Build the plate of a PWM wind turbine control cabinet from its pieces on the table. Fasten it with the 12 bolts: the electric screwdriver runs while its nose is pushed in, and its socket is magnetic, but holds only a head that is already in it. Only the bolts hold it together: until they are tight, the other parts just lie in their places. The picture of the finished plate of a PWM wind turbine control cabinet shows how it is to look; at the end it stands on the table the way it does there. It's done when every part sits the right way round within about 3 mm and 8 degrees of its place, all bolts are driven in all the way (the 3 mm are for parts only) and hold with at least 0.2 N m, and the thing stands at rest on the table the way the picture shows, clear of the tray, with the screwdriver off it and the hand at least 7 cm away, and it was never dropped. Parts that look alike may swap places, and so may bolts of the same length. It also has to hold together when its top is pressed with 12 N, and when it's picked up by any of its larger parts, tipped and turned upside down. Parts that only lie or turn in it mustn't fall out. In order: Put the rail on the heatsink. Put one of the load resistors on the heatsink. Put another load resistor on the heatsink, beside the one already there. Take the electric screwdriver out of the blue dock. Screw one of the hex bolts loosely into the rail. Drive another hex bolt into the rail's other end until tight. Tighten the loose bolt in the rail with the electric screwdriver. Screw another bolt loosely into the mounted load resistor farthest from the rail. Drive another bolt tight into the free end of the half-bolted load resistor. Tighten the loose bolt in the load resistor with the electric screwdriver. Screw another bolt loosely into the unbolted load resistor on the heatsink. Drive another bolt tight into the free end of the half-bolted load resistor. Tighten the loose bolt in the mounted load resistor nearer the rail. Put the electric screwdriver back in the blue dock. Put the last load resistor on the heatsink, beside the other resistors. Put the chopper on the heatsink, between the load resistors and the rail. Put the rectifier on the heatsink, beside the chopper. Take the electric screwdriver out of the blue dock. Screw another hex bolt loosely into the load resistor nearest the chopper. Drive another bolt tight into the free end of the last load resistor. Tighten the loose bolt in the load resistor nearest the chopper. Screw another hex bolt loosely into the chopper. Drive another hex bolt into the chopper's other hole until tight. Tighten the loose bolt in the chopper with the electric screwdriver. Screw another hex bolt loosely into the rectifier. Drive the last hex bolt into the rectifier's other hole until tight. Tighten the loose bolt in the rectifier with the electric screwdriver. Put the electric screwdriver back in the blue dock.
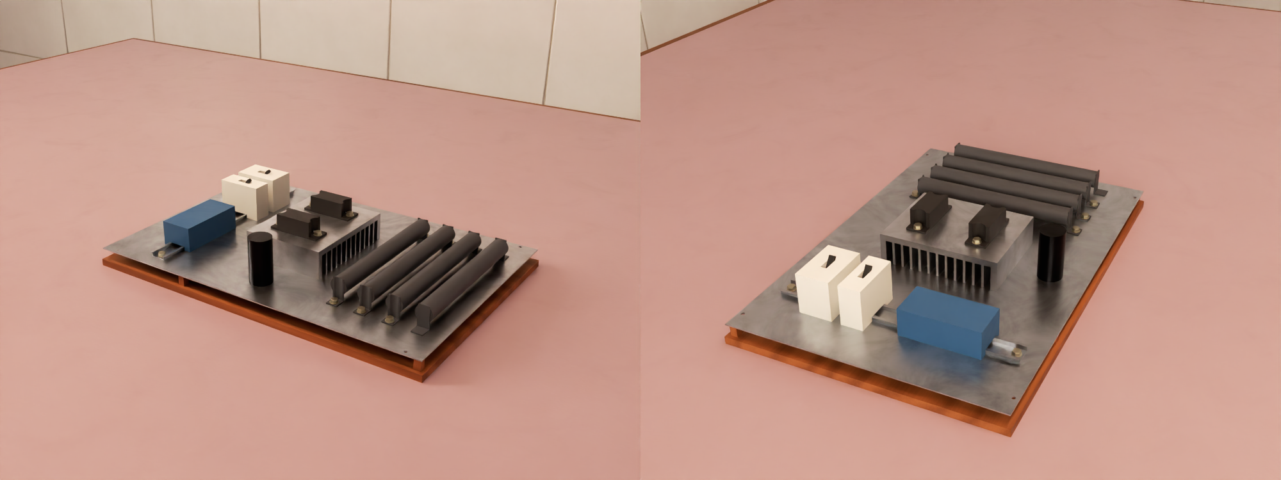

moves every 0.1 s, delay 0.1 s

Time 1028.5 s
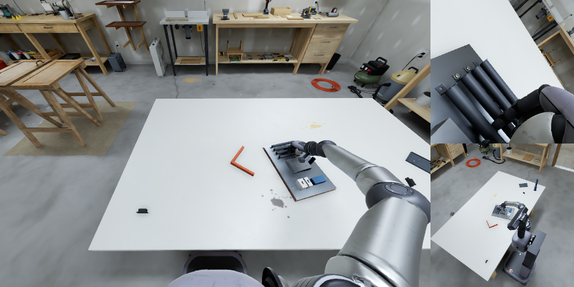C550 R601661365501600506474494596009t513524604i513554606m505537557r492535551e597585276 E500550

R499489499t500492501i499506501
R499482499
R500477500t499496500
R505471501i500498499
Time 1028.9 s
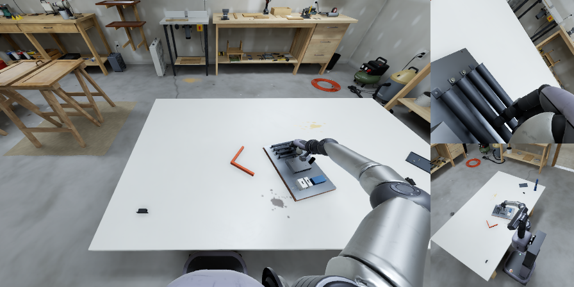C550 R601657365501600506474494596018t513518605i513559607m505537557r492535551e598583276 E500550

R509469502t499505500i500497499m500500502r500500502
R509474502t500507499i500496499r500499503
R507482501t500507499r500499504
Ri500498500m500500502
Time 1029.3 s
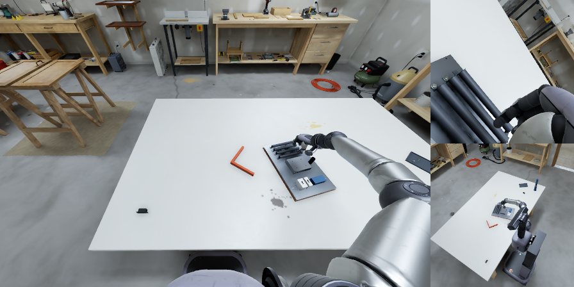C550 R604649366500600506474494596013t513521605i513556606m506537558r492534553e599579275 E500550

R502495500i500498500
Rm500500502r500500501
Rm500500502
hold
